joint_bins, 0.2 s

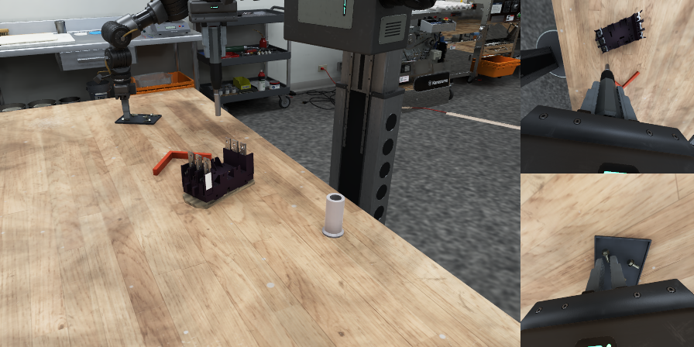R joints 74 51 -102 48 -65 8 -61, 532 -587 29, 0 0 -100, -48 -88 0, 12. L joints 120 -4 -111 87 -68 31 68, 508 -12 334, 0 0 -100, 92 -39 0, 29. Torso joints 761. Base. Camera 1113 913 540, -56 -70 -44, -78 63 -1

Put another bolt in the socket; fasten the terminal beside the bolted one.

125 126 128 125 131 129 127 28 128 128 128 128 128 128 128 0 128 128 128 128
